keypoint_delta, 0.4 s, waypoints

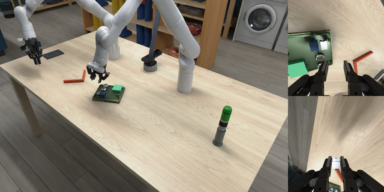R -714 712 1324, 19 91 -38, 26 33 91, 20. L -278 703 1093, -31 92 25, -92 -35 18, 36. Camera 831, 0 61 80, 100 0 0

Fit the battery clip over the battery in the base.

R568498453558442459544441418 L503497457454441540447474546
